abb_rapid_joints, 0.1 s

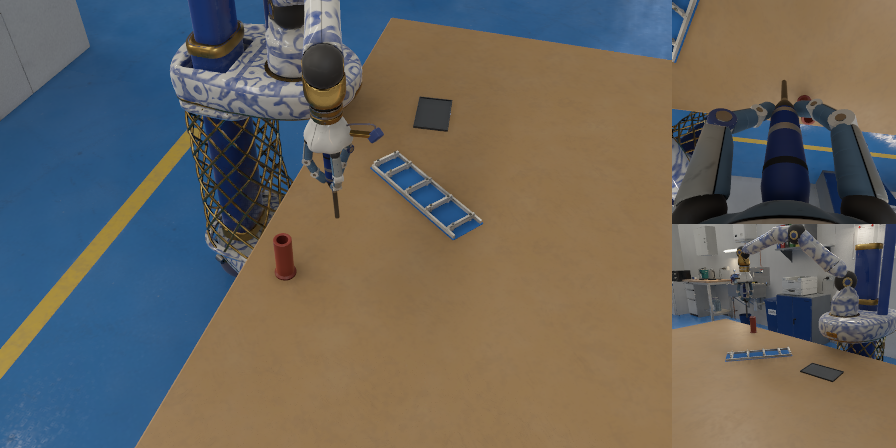R joints 49 41 -20 71 16 72 42, 336 -482 239, 3 4 -100, -39 -92 -5, 21, tips 0 -20 145, 18 10 146, -13 8 146. Torso joints 530. Base. Camera 664 -1371 1056, -24 67 -71, 94 33 -1
MoveAbsJ [49.4,40.8,-20.5,70.7,16.1,72.1,42.4], vmax, fine, tool0;
g_MoveTo 20.7;
Set_thumb [0.0,-19.6,145.5];
Set_index [17.9,10.4,146.5];
Set_middle [-12.6,7.6,146.2];
Set_torso [530.3];
Set_base [0.0,0.0,0.0];

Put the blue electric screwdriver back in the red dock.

MoveAbsJ [52.6,42.5,-21.7,67.0,14.6,73.6,39.7], vmax, fine, tool0;
g_MoveTo 21.0;
Set_thumb [-1.0,8.5,128.4];
Set_index [-19.1,-12.6,113.5];
Set_middle [21.2,-10.6,117.3];
Set_base [0.1,0.1,0.0];
